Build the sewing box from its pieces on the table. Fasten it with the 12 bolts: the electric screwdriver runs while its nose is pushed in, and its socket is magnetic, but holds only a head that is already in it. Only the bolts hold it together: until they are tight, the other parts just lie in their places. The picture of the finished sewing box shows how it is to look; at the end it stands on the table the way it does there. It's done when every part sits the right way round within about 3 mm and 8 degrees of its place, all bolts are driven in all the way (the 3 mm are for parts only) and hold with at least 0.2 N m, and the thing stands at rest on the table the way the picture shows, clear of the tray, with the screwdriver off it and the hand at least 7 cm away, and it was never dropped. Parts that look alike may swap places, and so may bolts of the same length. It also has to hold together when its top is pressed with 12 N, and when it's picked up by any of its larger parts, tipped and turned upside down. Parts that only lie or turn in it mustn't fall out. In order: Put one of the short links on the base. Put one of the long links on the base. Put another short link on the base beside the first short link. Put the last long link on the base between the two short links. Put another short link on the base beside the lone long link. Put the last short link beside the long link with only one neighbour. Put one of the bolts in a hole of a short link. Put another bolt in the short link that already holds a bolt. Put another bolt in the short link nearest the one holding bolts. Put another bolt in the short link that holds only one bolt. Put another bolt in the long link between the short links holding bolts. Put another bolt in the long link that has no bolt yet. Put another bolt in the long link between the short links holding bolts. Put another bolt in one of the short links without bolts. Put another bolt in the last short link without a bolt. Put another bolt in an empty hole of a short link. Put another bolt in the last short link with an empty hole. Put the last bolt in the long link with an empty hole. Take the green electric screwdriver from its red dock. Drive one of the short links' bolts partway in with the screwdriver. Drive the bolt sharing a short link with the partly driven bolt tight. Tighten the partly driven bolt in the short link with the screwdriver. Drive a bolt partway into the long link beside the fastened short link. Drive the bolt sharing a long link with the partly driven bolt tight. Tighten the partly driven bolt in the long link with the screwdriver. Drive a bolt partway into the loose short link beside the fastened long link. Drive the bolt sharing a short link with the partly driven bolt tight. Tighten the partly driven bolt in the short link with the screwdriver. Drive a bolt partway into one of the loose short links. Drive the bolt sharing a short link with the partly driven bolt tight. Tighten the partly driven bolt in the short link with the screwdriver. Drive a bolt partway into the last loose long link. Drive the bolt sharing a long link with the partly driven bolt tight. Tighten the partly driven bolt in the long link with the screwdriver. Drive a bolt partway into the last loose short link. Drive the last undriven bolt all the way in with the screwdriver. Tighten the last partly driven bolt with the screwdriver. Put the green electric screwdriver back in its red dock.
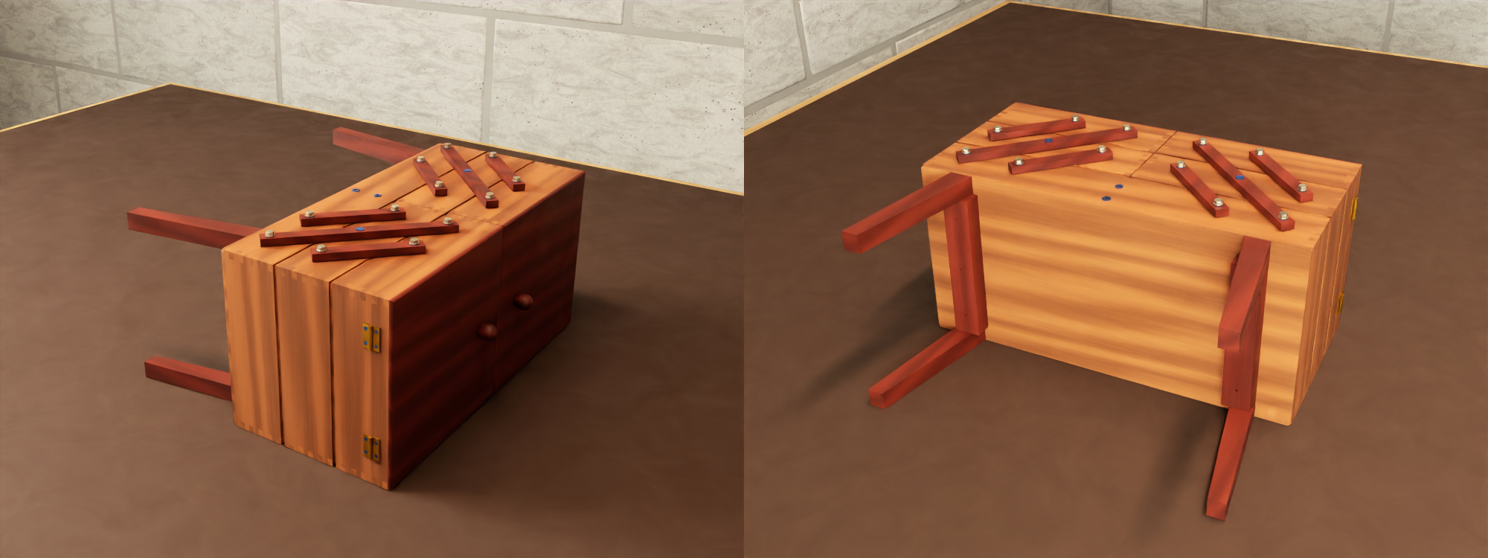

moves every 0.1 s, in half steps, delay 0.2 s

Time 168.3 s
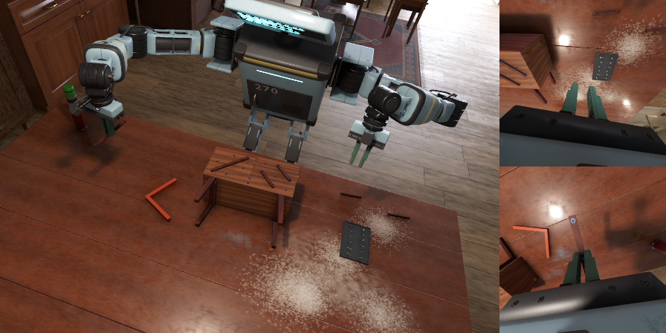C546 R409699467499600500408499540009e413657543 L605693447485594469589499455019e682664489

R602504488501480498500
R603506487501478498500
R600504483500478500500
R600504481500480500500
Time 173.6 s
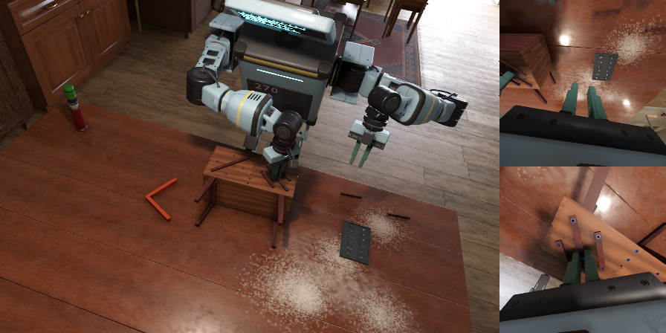C546 R544716448499600499414499450009e478660489 L605693447485594469589499455019e682664489

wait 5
R500500500500500500515
R500500500500500500509
hold
hold
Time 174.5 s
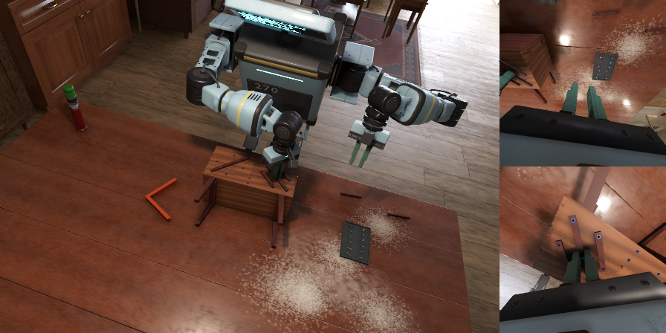C546 R544716449499600499414499450015e478660489 L605693447485594469589499455019e682664489

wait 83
R500498500
R499492502
R499478502
R500460500
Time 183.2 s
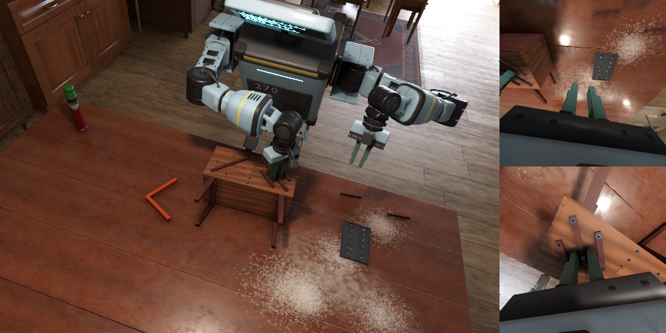C546 R544716449499600499414499450018e478660489 L605693447485594469589499455019e682664489

R500444500
R500436500
R499438497
R499454497
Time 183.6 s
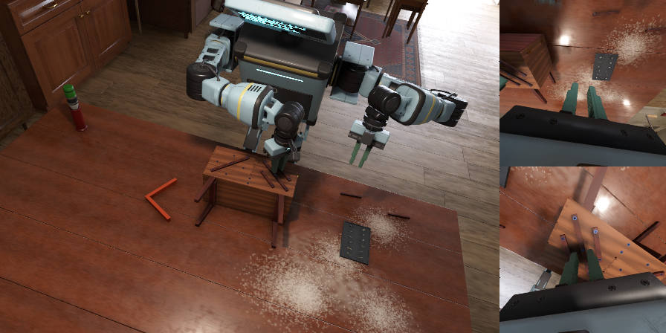C546 R544706449499600499414499450018e478656489 L605693447485594469589499455019e682664489

R499472497
R500488500
hold
hold
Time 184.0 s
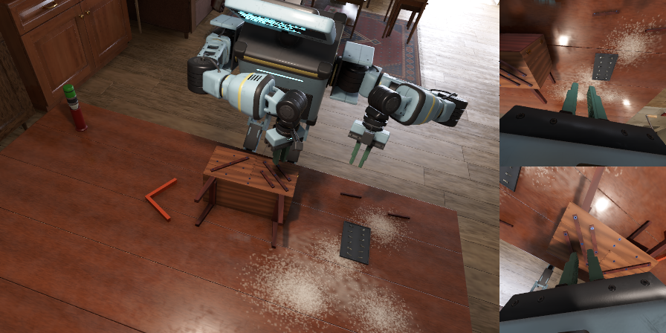C546 R543697448499600499414499450018e479651490 L605693447485594469589499455019e682664489

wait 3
B500502500
B500505500
B500509500
B500514500
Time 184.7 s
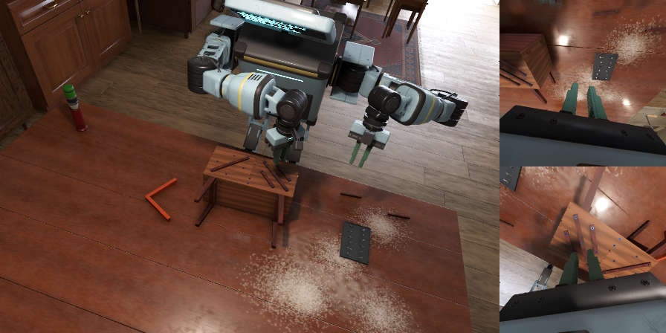C546 R544697448499600499414499450018e479651490 L605693447485594469589499455019e683664489

B500518500
B500521500
B500525500
B500528500
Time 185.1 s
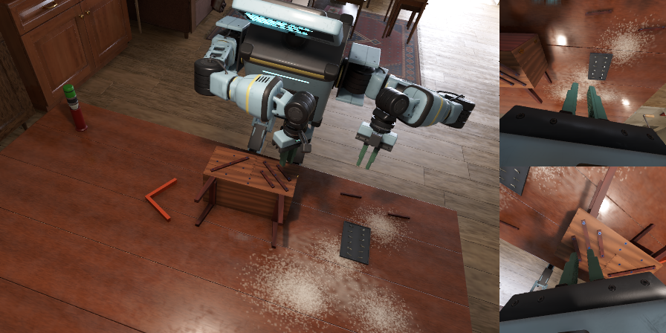C546 R550698446499600499414499450018e485651488 L611693445485594469589499455019e688664488

B500530500
B500533500
B500535500
B500536500
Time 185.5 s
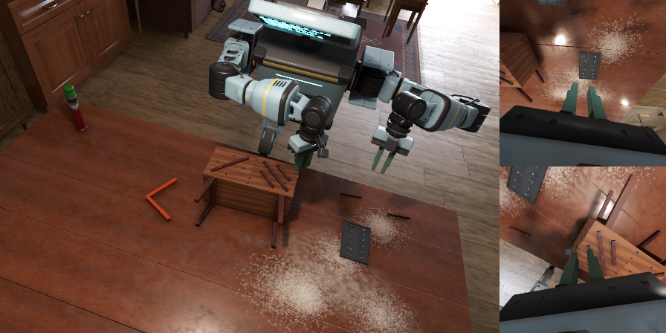C546 R562698443499600499414499450018e496651484 L623693441485594469589499455019e699664484

B500537500
B500538500
B500538500
B500538500
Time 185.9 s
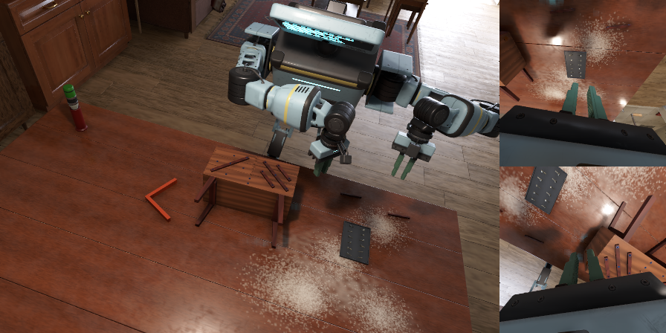C546 R577698438499600499414499450018e511651480 L638693436485594469589499455019e714664480

B500537500
B501535500
B501534500
B500532500
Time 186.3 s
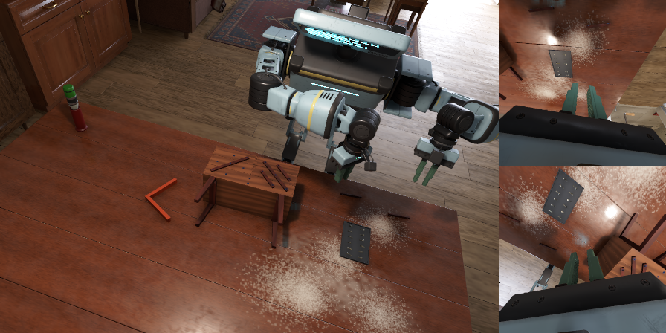C546 R593698433499600499414499450018e527651475 L654693431485594469589500455019e730664475

B500530499
B500527500
B500524500
B500520500
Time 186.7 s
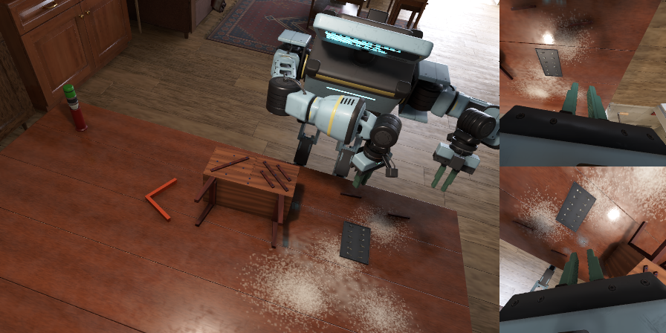C546 R606697429499600499414499450018e540651471 L667693427485594469589500454019e744664470

B500516500
B500513500
B500509500
B500505500
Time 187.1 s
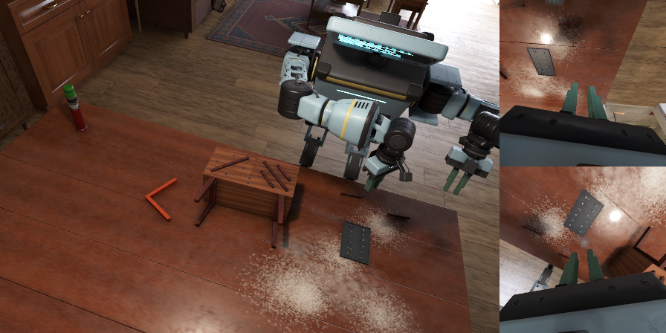C546 R614698426499600499414499450018e549651468 L675694424485594469589500454019e752664467

hold
hold
hold
hold
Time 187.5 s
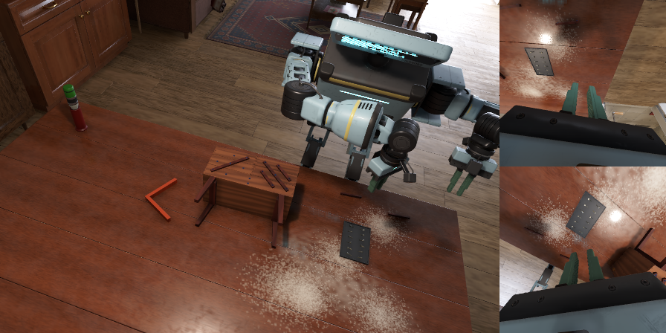C546 R616698426499600499414499450018e552651467 L677693424485594469589500454019e755664467

hold
hold
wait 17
R500500500500498500500 L500502500500498500500
R496496501499494497500 L497506503502494501500
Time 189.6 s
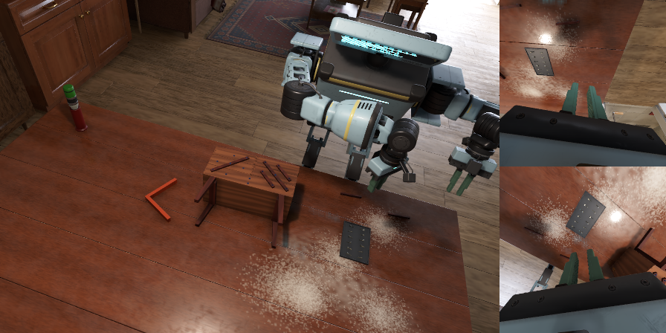C546 R616698426499600499414499450018e551651467 L677693424485594469589499454019e755664467

R491494503497486495506 L496514507505486504508
R484488505496472492500 L493524510509474505500
R477484507495460488500 L489534513512462508500
R472480510492450485500 L486544519516452509500
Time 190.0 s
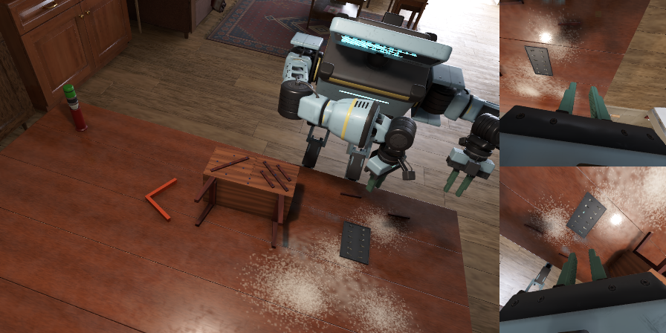C546 R614697426502600498418500443024e549651467 L676696425485594470592502462027e755664466

R467476512488444484500 L485552522518444510500
R464472514485440483500 L485556522518440510500
R465472512484440484500 L485556522518438510500
R465472512481440486500 L484556524517438507500
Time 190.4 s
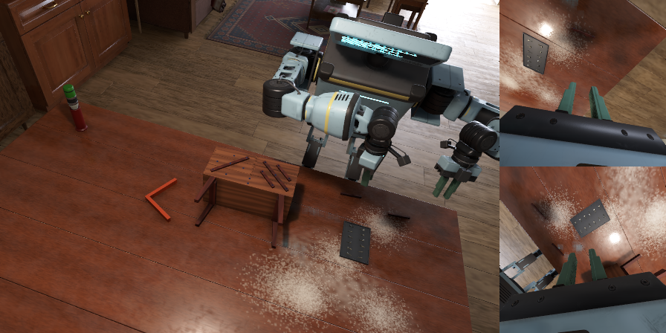C546 R608692428514599494446502416024e537652470 L673706429489597477599511500027e753666463

R467472512480440485500 L485556522515438505500
R467474512477440486500 L483554522515438505500e482514477
R465474512475440486500 L485556522515438505500
R465474512473442487500 L487554521514436502500
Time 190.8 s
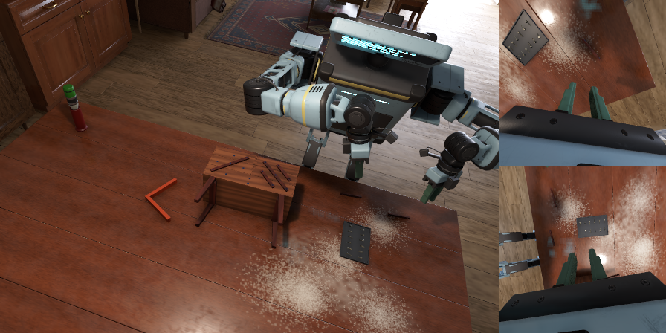C546 R600686431529595489489492401024e524656476 L670718434493598484588514546027e749671459

R464470514470444488500 L487554521515436500500
R465472516468444490500 L486554523513438500500
R466472514466444489500 L486554525511440499500
R464472514463446490500e459520537 L486554523511446499500
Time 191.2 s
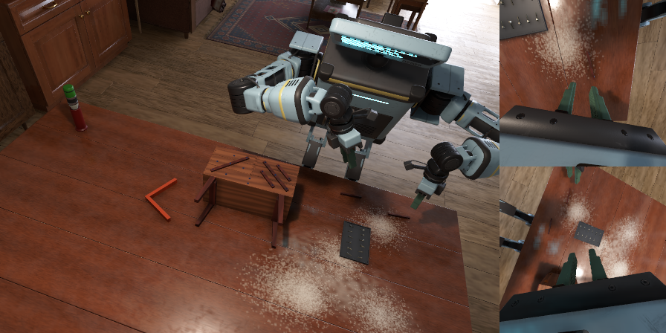C546 R593679434544589485530471409024e513661482 L667730439497600492556508582027e745675455

R464472514461448490500 L490550518509454499500
R465472512459450491500 L492542512505466497500
R467474511461454492500 L493534508503480499500
R472476510464460493500 L497524503502490501500
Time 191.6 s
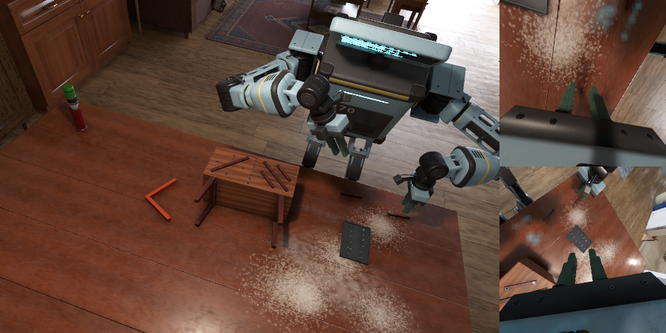C546 R585673437557580482558445440024e503666490 L664741443500600499522501598027e741681452

R476482509470468495500 L500514500
R483486507478478497500 L501506498
R491492503486486498500
hold
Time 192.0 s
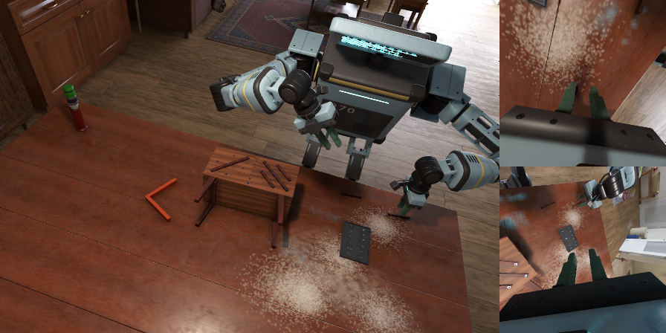C546 R579668439566572479567431473024e498671496 L663746444500600500515500599027e740684451

R500500500500498500500
hold
hold
hold
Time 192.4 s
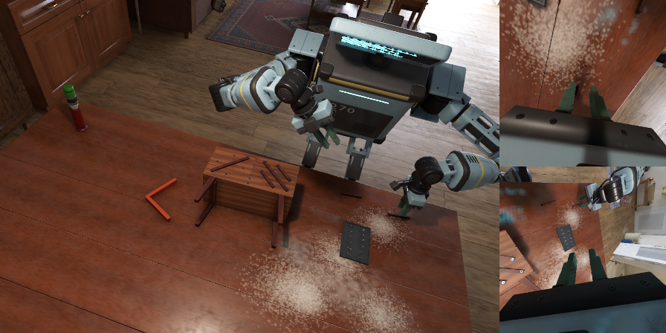C546 R579668440567571479568429479024e498673497 L663746444500600500515500599027e740684451

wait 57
L503506499
L505514497500502500500
L508524496
L508530494
L506528495
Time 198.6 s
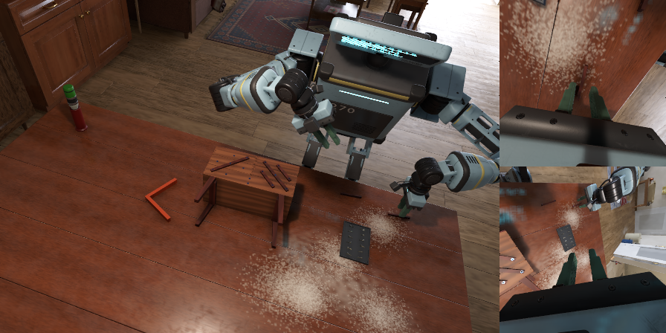C546 R579668440567571480568430479024e498672497 L664747443500600500516500599027e740684452

L503520499
L500510500
L500504500
hold
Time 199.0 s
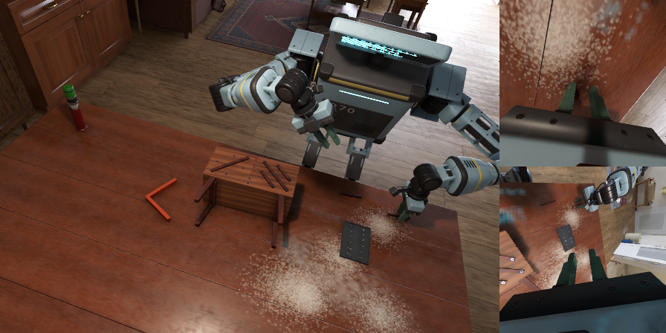C546 R579668440567571480568430479024e498672497 L665753443500600500516500599027e741686453

L500500500500502500474
hold
hold
hold
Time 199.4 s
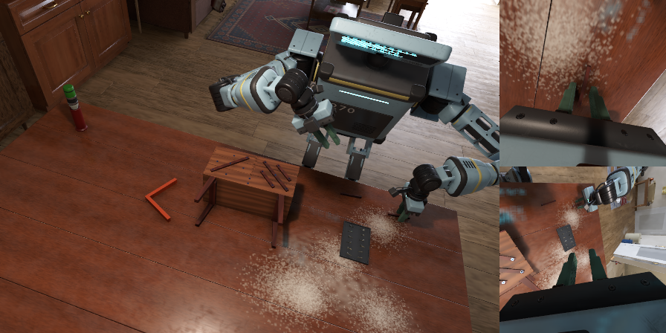C546 R579668440567571480568430479024e498672497 L665754443500600500517500599020e741686453

hold
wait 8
L500496500
L500490500
L497482501500496500500
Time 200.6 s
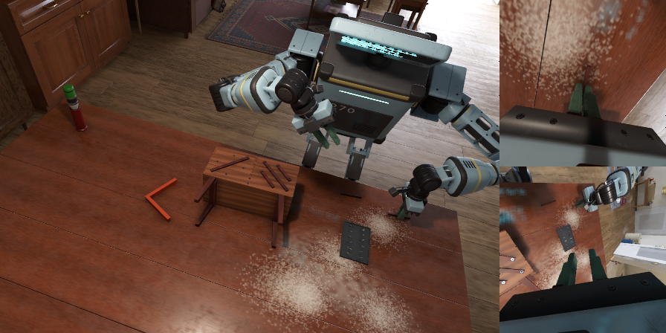C546 R579668440567571480568430479024e498672497 L665754443500600500517500599005e741686453

L489470503501492503500e496484492
L474456502504486508500
L458444501507476513500
L443436501509466518500
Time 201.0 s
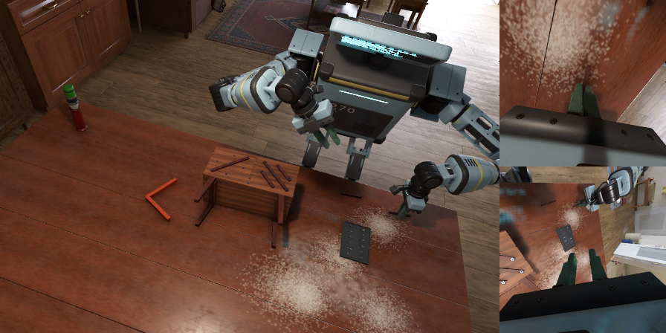C546 R579668440567571480568430479024e498672497 L664749443499600500514500599005e740685452

L430428501510460520500
L424428501514454521500
L420430502518454523500
L419430504521454521500e465490470
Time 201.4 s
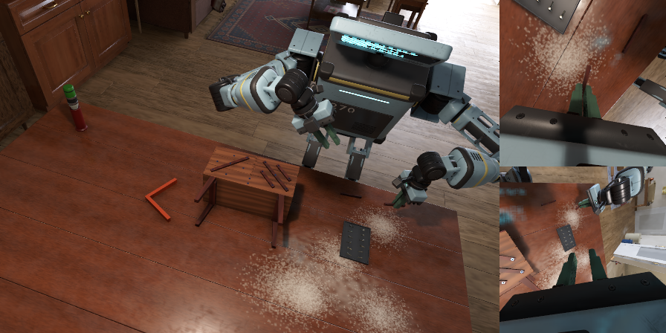C546 R579668440567571480568430479024e498672497 L652736443487599504491495599005e737682448

L419428504521454521500
L420428502523454520500
L420428502526456519500
R501502498 L418428499527458519500
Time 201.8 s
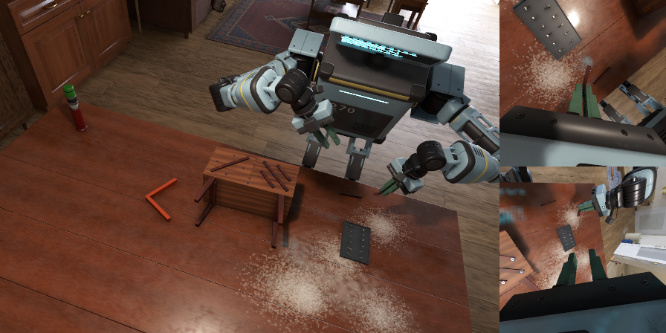C546 R579668440567571480568430479024e498673497 L635720444468594510459477588005e728680442

R505506497 L419428497529458520500
R512514495 L422428496532458519500e455486477
R519522493 L423426497532460517500
R526528491 L429428498532464517500
